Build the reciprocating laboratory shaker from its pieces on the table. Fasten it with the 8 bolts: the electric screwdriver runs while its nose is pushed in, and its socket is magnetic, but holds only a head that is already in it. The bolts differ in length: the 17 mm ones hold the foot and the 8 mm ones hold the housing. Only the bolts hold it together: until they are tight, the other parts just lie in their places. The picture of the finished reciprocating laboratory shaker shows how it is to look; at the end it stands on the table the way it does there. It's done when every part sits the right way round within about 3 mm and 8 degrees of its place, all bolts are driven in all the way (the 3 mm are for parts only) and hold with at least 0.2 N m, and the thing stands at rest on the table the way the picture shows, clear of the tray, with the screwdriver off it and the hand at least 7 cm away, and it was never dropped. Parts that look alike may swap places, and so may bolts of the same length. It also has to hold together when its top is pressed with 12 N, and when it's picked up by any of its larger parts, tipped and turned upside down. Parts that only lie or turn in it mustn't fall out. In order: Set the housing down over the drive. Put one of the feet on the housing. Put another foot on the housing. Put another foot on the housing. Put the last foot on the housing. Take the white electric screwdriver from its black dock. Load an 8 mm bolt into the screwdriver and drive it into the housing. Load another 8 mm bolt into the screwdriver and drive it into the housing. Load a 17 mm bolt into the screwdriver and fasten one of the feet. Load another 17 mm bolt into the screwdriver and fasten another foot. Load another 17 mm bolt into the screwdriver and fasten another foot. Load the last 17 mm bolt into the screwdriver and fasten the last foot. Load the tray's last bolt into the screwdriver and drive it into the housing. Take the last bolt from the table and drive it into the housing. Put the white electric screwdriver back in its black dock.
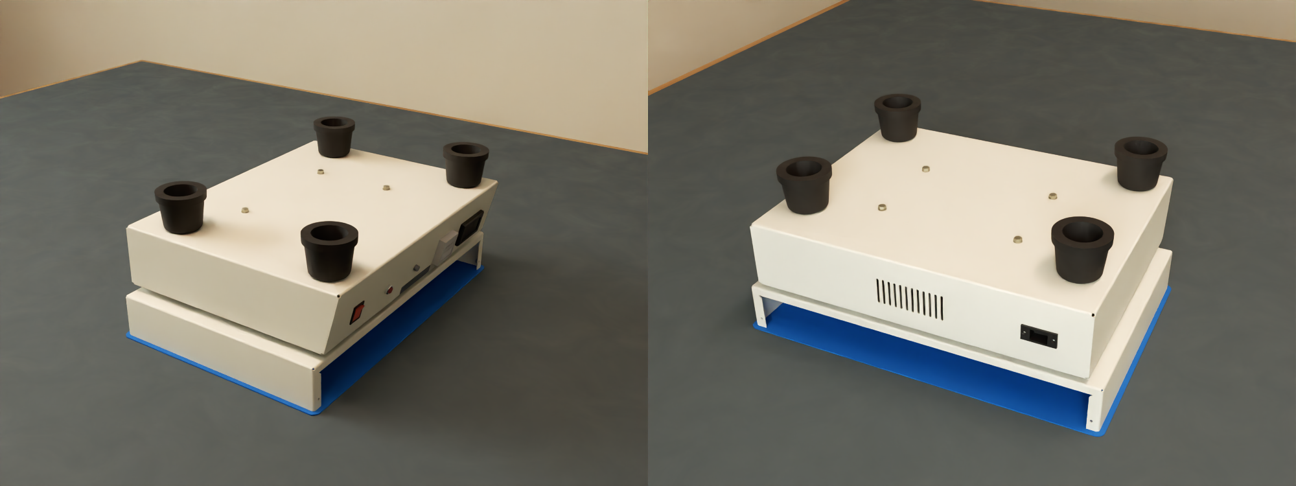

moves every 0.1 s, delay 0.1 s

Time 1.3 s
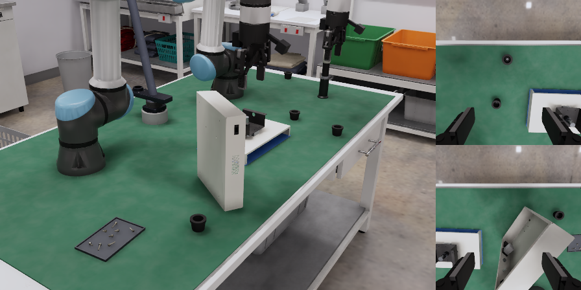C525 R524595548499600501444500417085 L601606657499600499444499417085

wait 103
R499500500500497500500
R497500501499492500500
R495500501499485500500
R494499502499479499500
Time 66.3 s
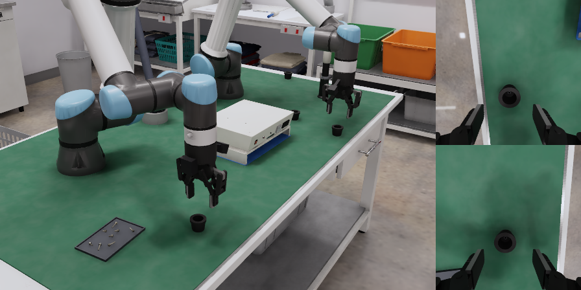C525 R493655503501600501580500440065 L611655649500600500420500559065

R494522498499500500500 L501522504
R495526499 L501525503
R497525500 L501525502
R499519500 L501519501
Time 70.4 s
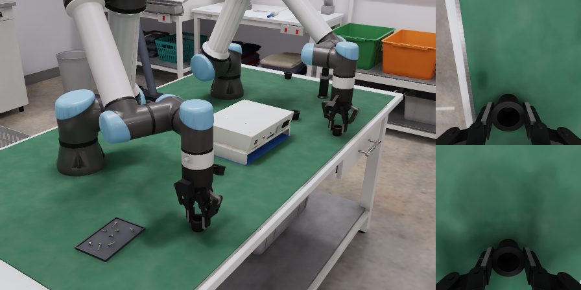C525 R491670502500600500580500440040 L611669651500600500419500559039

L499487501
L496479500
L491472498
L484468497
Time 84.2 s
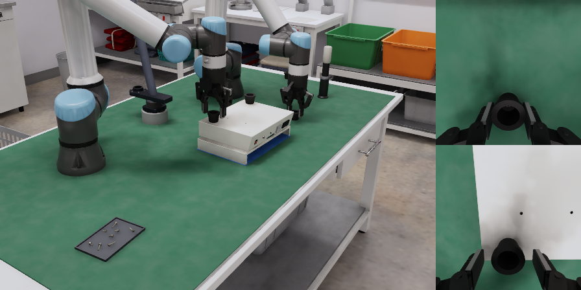C525 R499644620500600500580500440065 L578669688500600500419500559040

R499483498500500500460
R497480493500501500460
R495480487500502500460
R490487476500504501484
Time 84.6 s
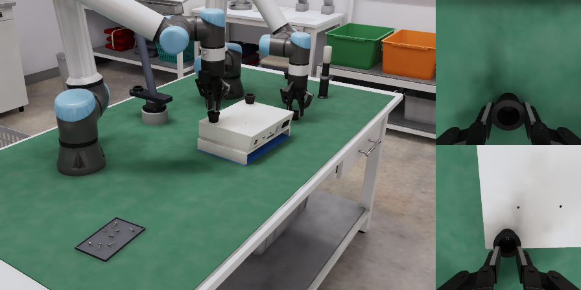C525 R498637617501600500579500439015 L578669688500600500419500559040

R485495466500506501500
R482501458500508500500
R481503455499509500500
R480504453499509501500
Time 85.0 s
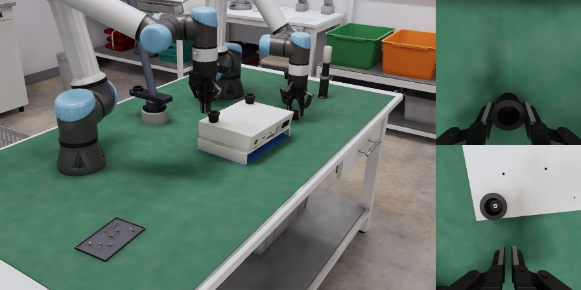C525 R492634602501600501573500431008 L578669688500600500419500559040

R480504452499509501500
R479505452499509501500
R477505452499509501500
R478504452498508500500
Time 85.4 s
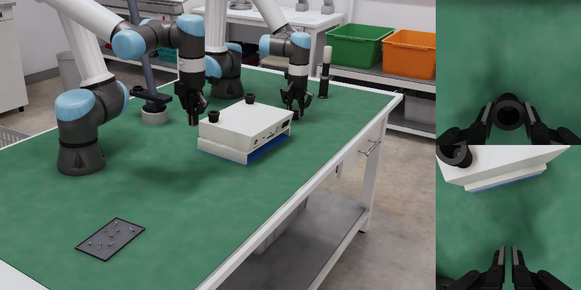C525 R483636581500600502563501422008 L578669688500600500419500559040

R480504452498508500500
R481505452499509501500
R481504451499509501500
R480504451499509501500
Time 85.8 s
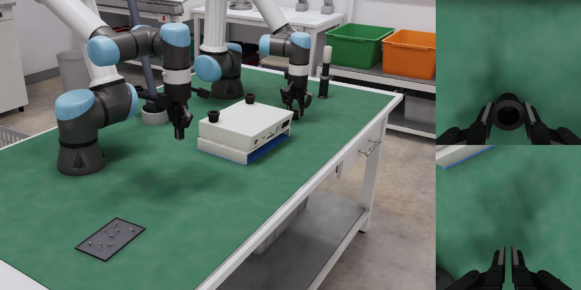C525 R474638560501600501552501415008 L578669688500600500419500559040

R479504450499509501500
R479505451499509501500
R481506452499509501500
R482506452498509501500
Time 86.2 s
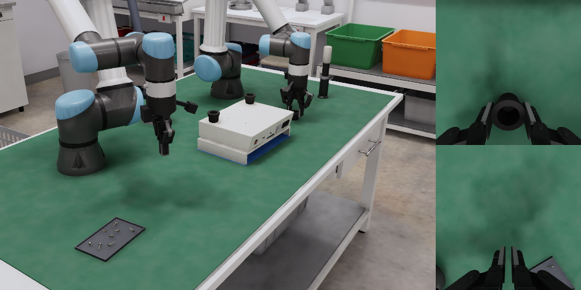C525 R466640539500600501540501408008 L578669688500600500419500559040

R481506452499509501500
R481505451499509500500
R481505452499508500500
R480504451499508501500
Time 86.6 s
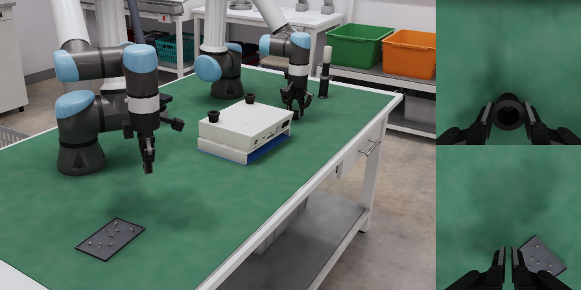C525 R458643518501600501527501404008 L578669688500600500419500559040

R479504451499509501500
R481504455499508500500
R485503462499507500500
R489502473499505501500
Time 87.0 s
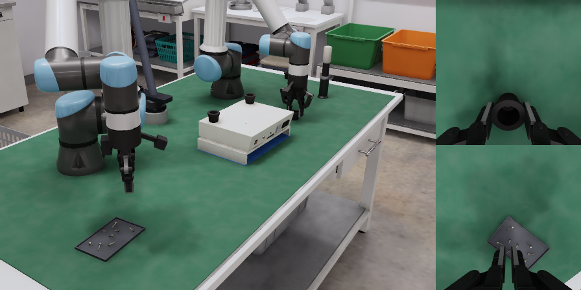C525 R449644498501600501515501401008 L578669688500600500419500559040

R493502482499503501500
R496501491
R499501497499501500500
R500500500
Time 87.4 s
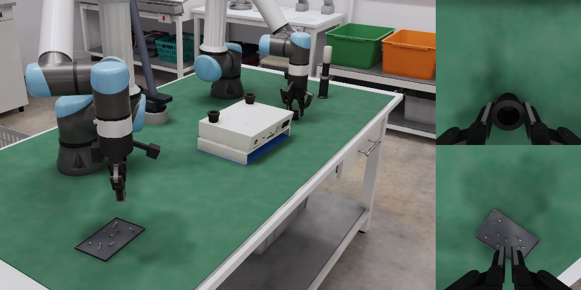C525 R447645491500600501511501401008 L578669688500600500420500559040

hold
hold
hold
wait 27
R498504500500501501500 L500496500
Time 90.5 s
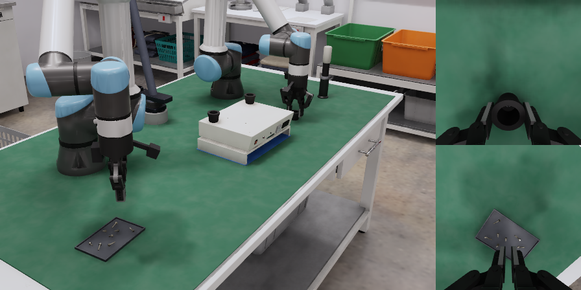C525 R447645491500600500511500401008 L578669688500600500419500559040

R496508500500503502500 L500491499
R493514501500506504500 L500484497
R491518501500508506500 L499477495
R490521502500508507500 L499469490
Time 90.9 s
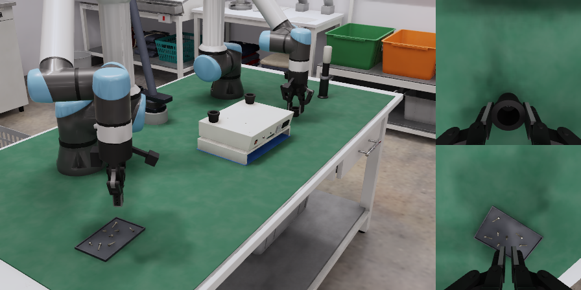C525 R444649491495600500504500400008 L578664687500600500420500559040

R491520503500508506500 L498466484
R493516502500506505500 L496465477
R495510500499504503500 L495466471
R497505500 L492468465
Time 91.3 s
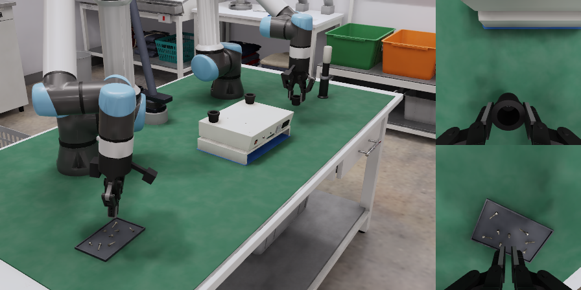C525 R441657492487599501494501400008 L577649679500600500419500559040

L489471461
L487475460
L485479458499500501500
L482486458
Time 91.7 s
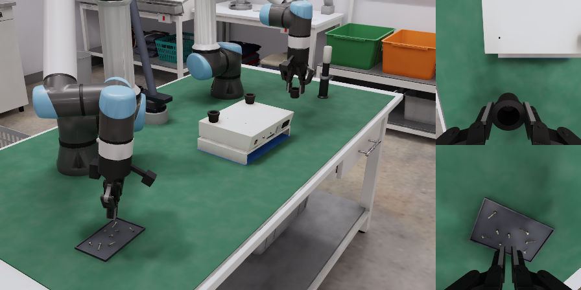C525 R440658492487599501493500400008 L572637662500600501419500559040

L479493459
L479499465
L481502470
L486504479
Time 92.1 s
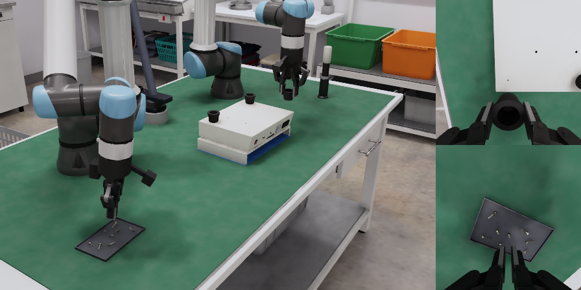C525 R440658492487599501493500400008 L563634646500600501419499559040

L491504487
hold
hold
L500500500
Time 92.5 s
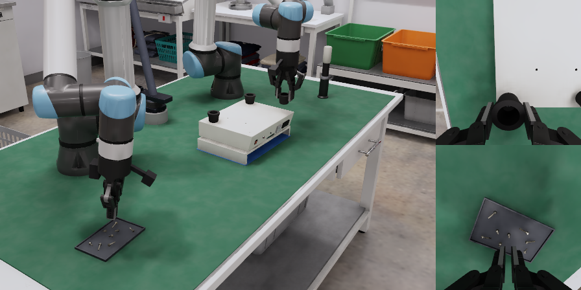C525 R440658492487599501493500400008 L560635641499600500419499559040

hold
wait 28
R500501500 L500501500
R498505499 L501504501
R495511499 L502508503
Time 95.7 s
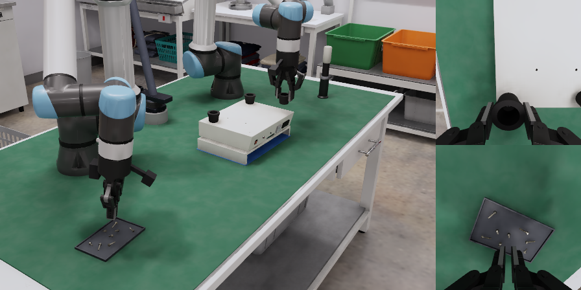C525 R440658492487599501493500400008 L560636641499600500419499559040

R493518500500499501500 L503514505
R492522501 L503517505
R491522501 L503515504
R493518500 L502510502
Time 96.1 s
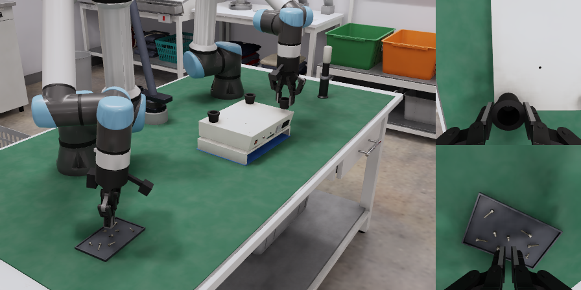C525 R437665492486599501494500400008 L561641642499600500419499559040

R496513500 L500506501
R499508500 L499503500
R500505500
R500504500 L500501501
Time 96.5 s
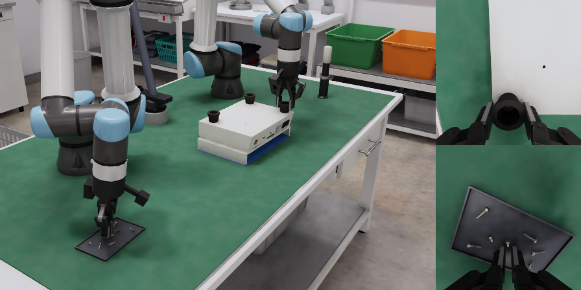C525 R435671492486599501494500400008 L561644643499600500419500559040

hold
hold
hold
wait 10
R500501500500500500495 L500501500500500500525
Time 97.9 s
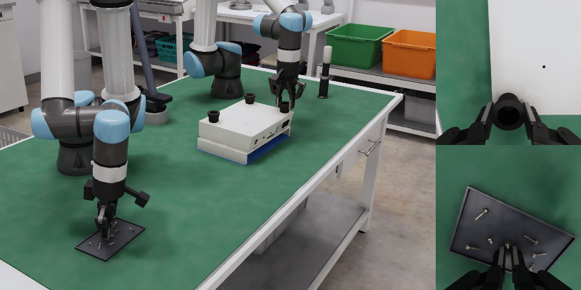C525 R435672492486599501494500400008 L561644643499600500419500559040

hold
hold
hold
hold
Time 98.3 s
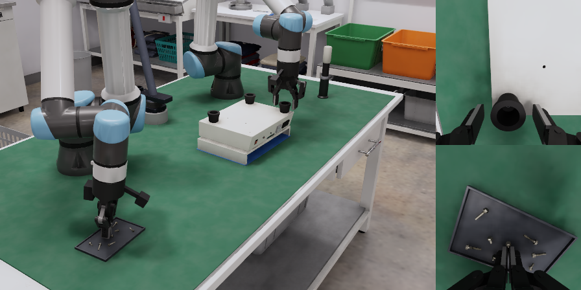C525 R435672492486599501494500400002 L561645643499600500419499559065

hold
L500498500
L500496500
L500492500
L500486501
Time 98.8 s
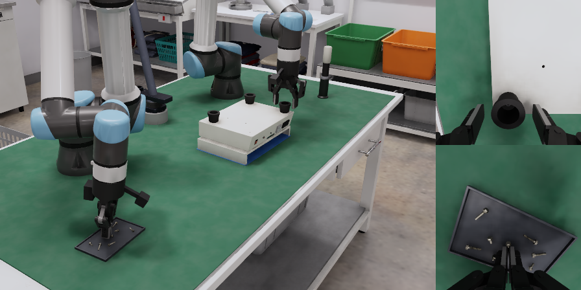C525 R435672492486599501494500400002 L561643643499600500419499559065

L501481504500497500500
L502481509500493500500
L503485517500487500500
L504491526500479500500
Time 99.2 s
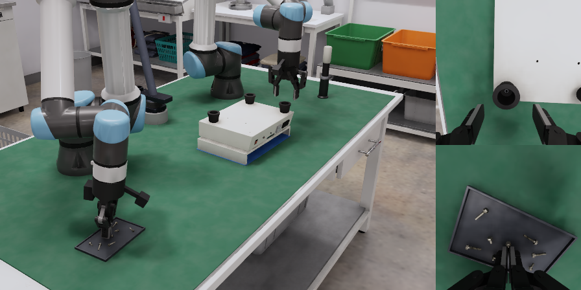C525 R435672492486599501494500400002 L562636646500600499415500553065

L505498533500473500500
L506503539501469501500
L508504541501467501500
L508504542501467500500
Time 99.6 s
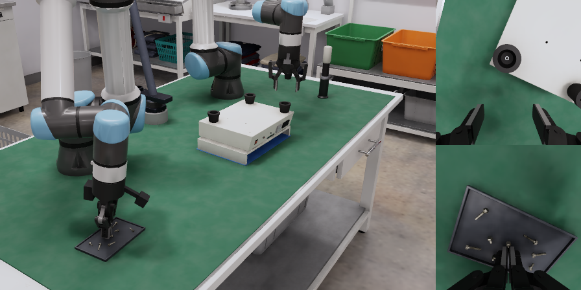C525 R435672492486599501494500400002 L564635662499600499401499513065

L507504542501467500500
L505504542501467500500
L505504541501467500500
L505504541501467500500
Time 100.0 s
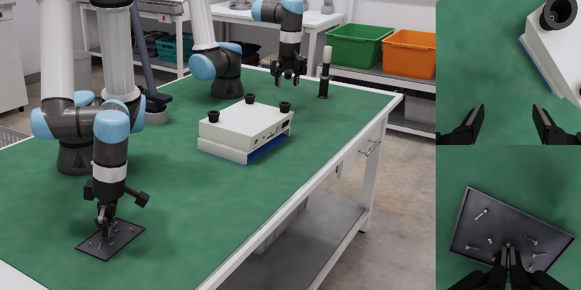C525 R435672492486599501494500400002 L567637680499600499407499463065

L506504541501467500500
L507504541501466500500
L507504540501467500500
L506505540501467500500
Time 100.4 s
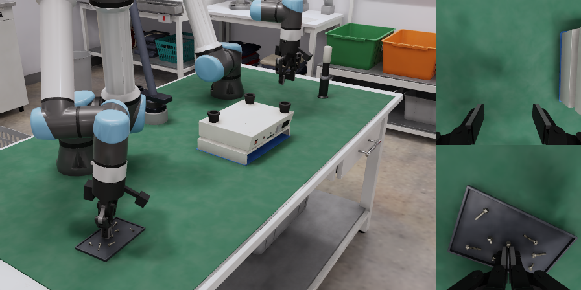C525 R435672492486599501494500400002 L569639698499600498438498422065

L506506541501467500500
L507506541501467500500
L508505541502467500500
L507505542502467500500
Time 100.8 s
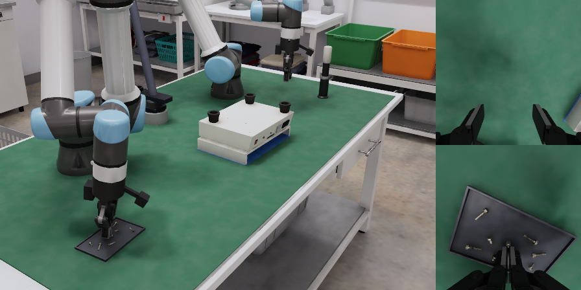C525 R435672492486599501494500400002 L572642716499600498484498401065

L507505542501467500500
L507505541501467500500
L506504541501467500500
L505504541501467500500
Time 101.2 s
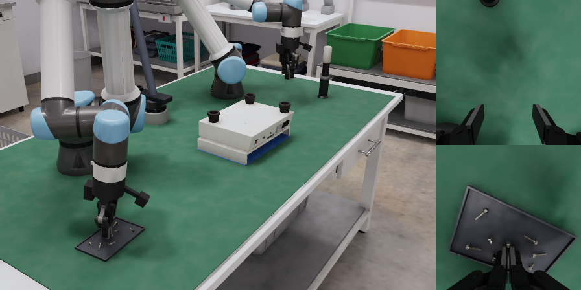C525 R435672492486599501494500400002 L575644734499600498534499406065

L506504541501467500500
L507504542501466500500
L507504542501467500500
L508504542501467500500
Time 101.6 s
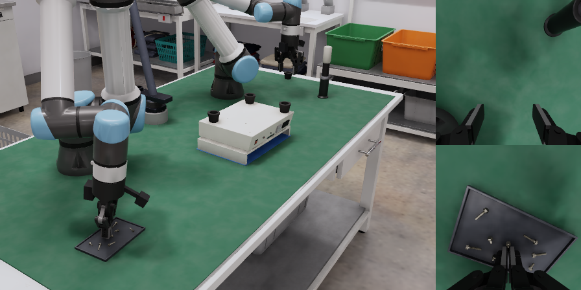C525 R435672492486599501494500400002 L577646752500600498576499435065

L508504542502467501500
L508504541502467501500
L507503541501467500500
L507503541501467499500
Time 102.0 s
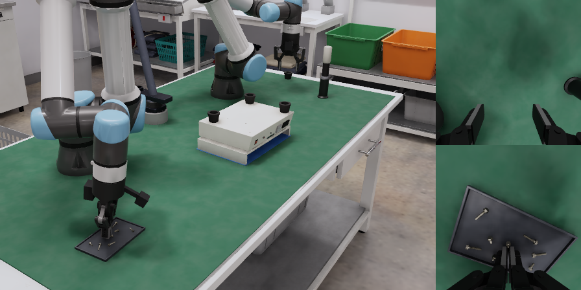C525 R435672492486599501494500400002 L580648770499600499598500480065

L507504541501467500500
L506505541501467500500
L506505542501467500500
L507505541502467500500
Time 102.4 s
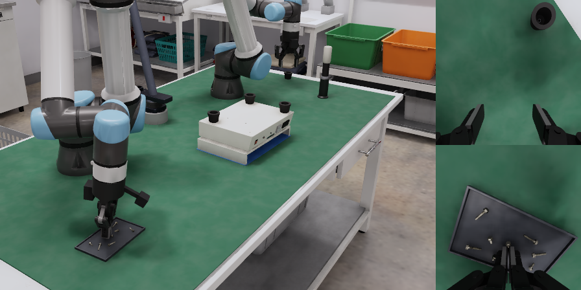C525 R435672492486599501494500400002 L583650788500600498595501531065

L507505541502467500500
L507505541501467499500
L507504542501467499500
L507504543501467500500
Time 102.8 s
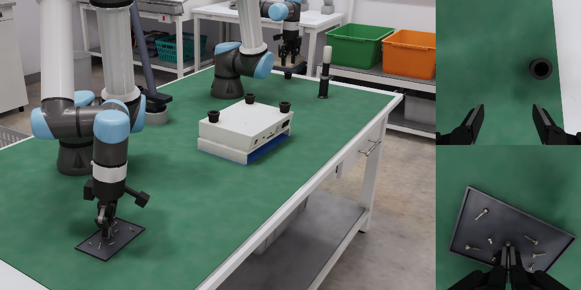C525 R435672492486599501494500400002 L585652806500600499568501573065

L506505540501469500500
L505504534501473500500
L505503527501479500500
L503502518501487499500
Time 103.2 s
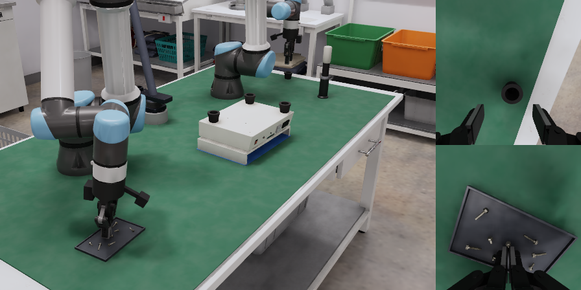C525 R435672492486599501494500400002 L588654822500600499529501596065

L502501509501493499500
L501500503501497500500
hold
hold
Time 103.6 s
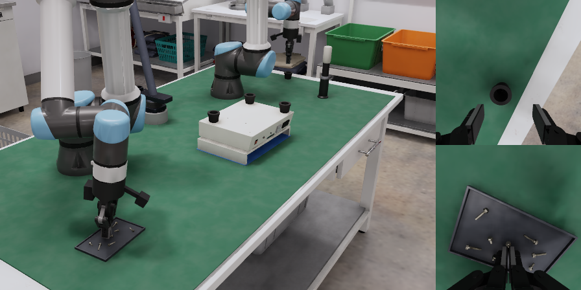C525 R435672492486599501494500400002 L588654826500600500519500598065

hold
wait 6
L500502499
L500507497
L500514494
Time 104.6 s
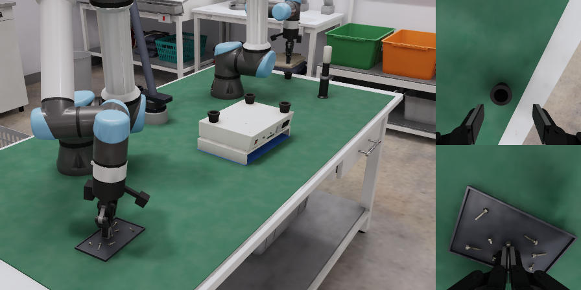C525 R435672492486599501494500400002 L588655826500600500520500598065

L501521492
L501524493
L500524496
L500520498
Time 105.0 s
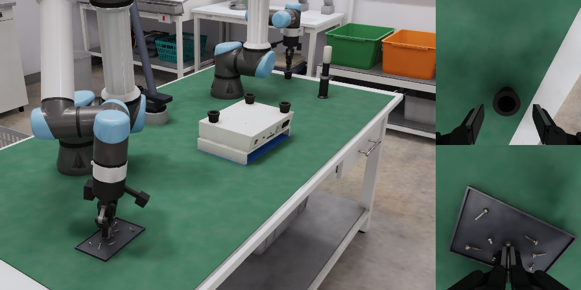C525 R435672492486599501494500400002 L589664823500600500520500598065

L500514498
L500507499
hold
hold
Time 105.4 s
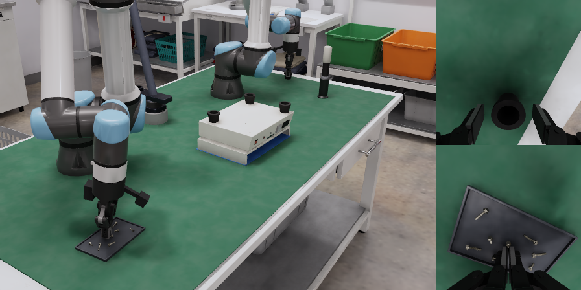C525 R435672492486599501494500400002 L589669822500600500520500598065

hold
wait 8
L500500500500500500460
L500500500500500500460
L500500500500500500460
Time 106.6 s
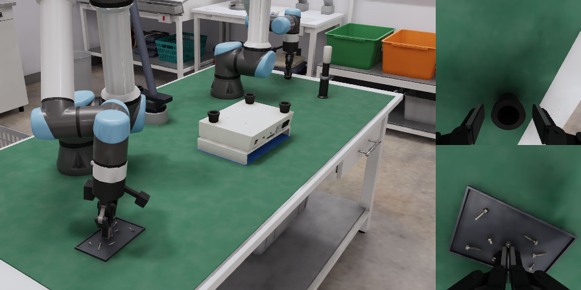C525 R435672492486599501494500400002 L589669822500600500520500598054

L500500500500500500460
L499501500500500500490
L500501500500500500490
L500501500500500500490
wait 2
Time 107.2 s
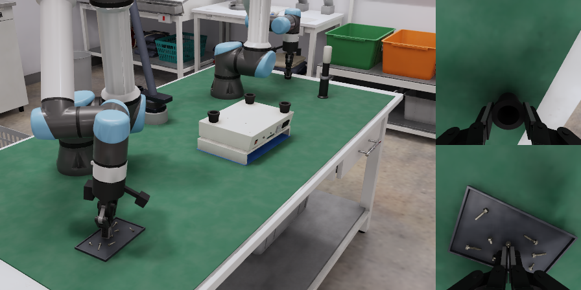C525 R435672492486599501494500400002 L589669822500600500520500598039

hold
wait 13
L500500500
L500497500
L499492500
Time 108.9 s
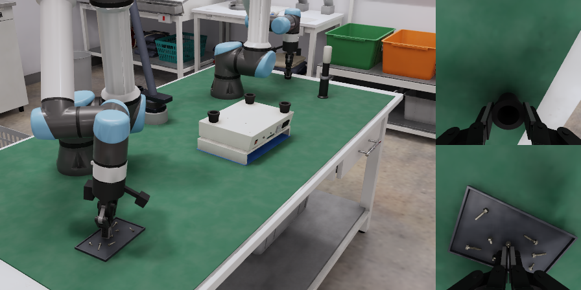C525 R435672492486599501494500400002 L589669822500600500520500598039

L498485497500503500500
L498478493500506500500
L496476485500512500500
L493476477500519500500
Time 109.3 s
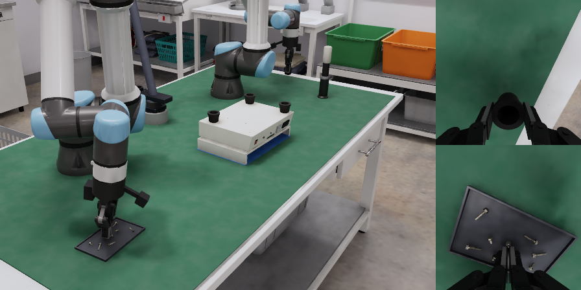C525 R435672492486599501494500400002 L588661820501600501526499596039

L491478468500526501500
L490480461499531501500
L489482460499533501500
L488482459499534501500
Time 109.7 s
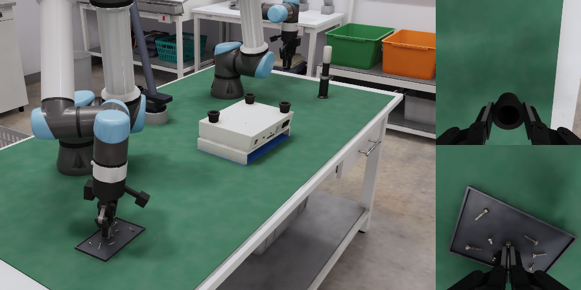C525 R435672492486599501494500400002 L584652805501600501563499578039

L488484459499533501500
L489484458499533501500
L489483457499534501500
L489482458499534501500
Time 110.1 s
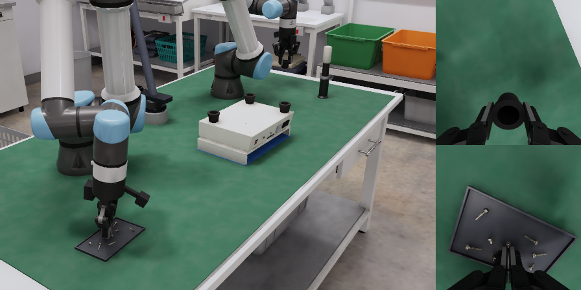C525 R435672492486599501494500400002 L579645787501600501593499537039

L488482458499534501500
L488483458499534501500
L488484459498534501500
L489483459498534502500
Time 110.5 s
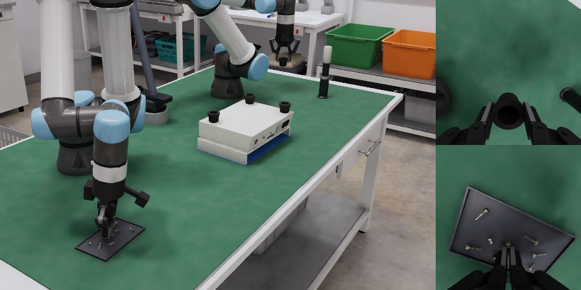C525 R435672492486599501494500400002 L574637768501600501599499486039

L489483459499534501500
L488482459499534501500
L488482458499534501500
L489483458499534501500
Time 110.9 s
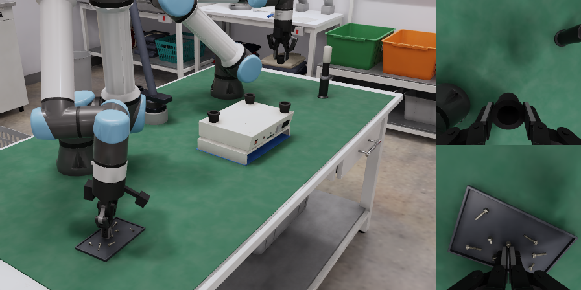C525 R435672492486599501494500400002 L568630751500600500579500439039

L489485458499534501500
L488487458499534501500
L488491457499533500500
L489495456499533500500
